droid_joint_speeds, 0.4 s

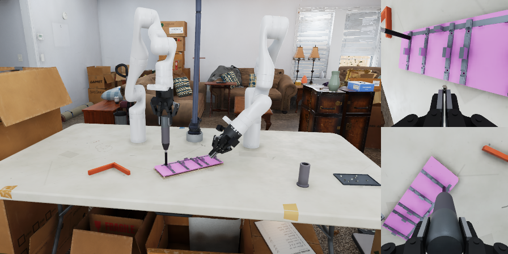R joints 45 23 15 92 -6 66 -43, 430 -79 234, -1 -1 -100, -26 -97 1, 37. L joints -8 38 -8 136 -97 37 -121, 402 136 79, 17 -65 -74, -56 55 -62, 2. Camera 1583 190 542, -95 -13 -28, -13 99 0

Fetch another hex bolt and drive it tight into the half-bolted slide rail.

[0.00, 0.00, 0.00, 0.00, 0.00, 0.00, 0.00, 1.00, 0.17, 0.14, -0.20, -0.01, -0.52, 0.02, -0.72, 1.00]
